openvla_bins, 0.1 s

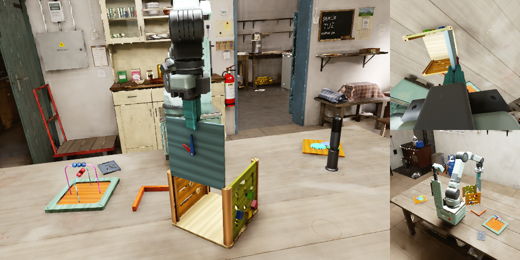R -5 -17 655, 6 94 33, -57 30 -77, 6. Camera 536, -6 -94 -33

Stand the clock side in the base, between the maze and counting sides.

128 129 128 128 128 128 0
